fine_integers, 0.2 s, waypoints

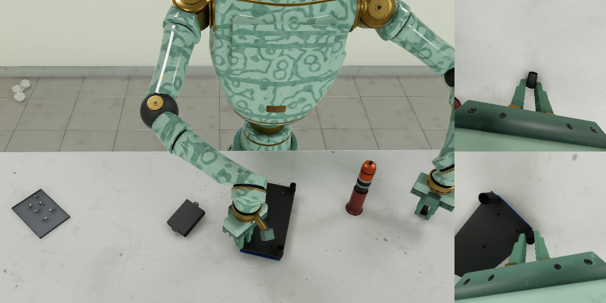R 540 -110 810, 2 -3 -100, 70 -71 3, 17. L 432 404 775, 0 0 -100, 59 81 -1, 19. Base. Camera 1143 -168 1772, -69 2 -72, 1 100 1
53981,-11022,81045,28768,11860,79,1691,43169,40424,77508,-9671,-29861,82,1871,0,0,0

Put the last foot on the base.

54017,-11109,80796,28768,11854,71,3291,43215,40399,77511,-9667,-29865,56,0,-7,-6,-2
